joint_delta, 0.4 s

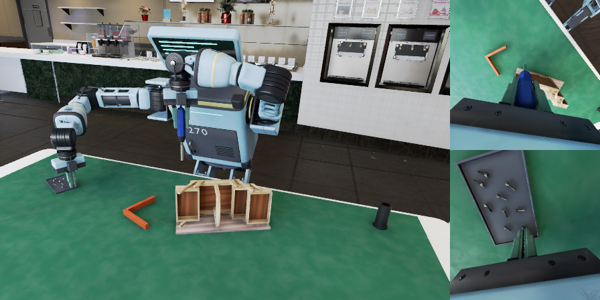R joints 123 80 -108 106 86 -74 -36, 441 -470 775, 0 0 -100, -89 46 0, 1. L joints 149 14 -83 102 119 -97 122, 385 1 1077, 0 1 -100, -50 87 0, 28. Torso joints 346. Base. Camera 1278 437 1386, -89 -27 -38, -31 95 3

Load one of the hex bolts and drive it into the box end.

R502501503501501495500499 L501500501499501499500472 B500500500
